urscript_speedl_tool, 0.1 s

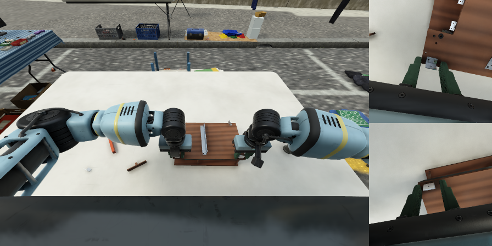R 235 509 232, 1 100 1, -100 1 0, 34. L -32 510 236, 0 100 0, 100 0 -1, 34. Base. Camera 611, 0 78 62, 100 0 0

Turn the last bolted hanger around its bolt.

speedl(in_tool([0.000, 0.000, 0.000, 0.00, 0.00, 0.00]), a=5) # right
rq_move(175) # right
speedl(in_tool([0.000, 0.000, 0.000, 0.00, 0.00, 0.00]), a=5) # left
rq_move(175) # left
set_base([0.000, 0.000, 0.00])
